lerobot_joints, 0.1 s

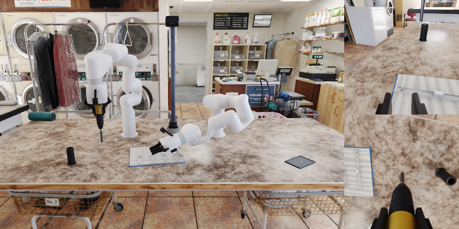R joints 58 7 -69 98 4 85 -23, 522 -395 315, -11 -1 -99, 20 -98 -2, 36. L joints -27 82 65 127 -19 -27 -70, 502 -105 80, 28 -91 -31, -96 -30 0, 26. Camera 1715 -6 627, -96 0 -27, 0 100 0
{"right_j1.pos": 57.5, "right_j2.pos": 6.6, "right_j3.pos": -68.7, "right_j4.pos": 98.5, "right_j5.pos": 4.4, "right_j6.pos": 85.3, "right_j7.pos": -23.5, "right_grip.pos": 40, "left_j1.pos": -26.8, "left_j2.pos": 82.0, "left_j3.pos": 64.8, "left_j4.pos": 127.1, "left_j5.pos": -18.5, "left_j6.pos": -26.6, "left_j7.pos": -70.1, "left_grip.pos": 30}

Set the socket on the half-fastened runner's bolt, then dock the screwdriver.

{"right_j1.pos": 53.9, "right_j2.pos": 8.2, "right_j3.pos": -69.1, "right_j4.pos": 97.0, "right_j5.pos": 5.2, "right_j6.pos": 86.0, "right_j7.pos": -27.5, "right_grip.pos": 1, "left_j1.pos": -26.8, "left_j2.pos": 82.0, "left_j3.pos": 64.8, "left_j4.pos": 127.1, "left_j5.pos": -18.5, "left_j6.pos": -26.6, "left_j7.pos": -70.1, "left_grip.pos": 30}
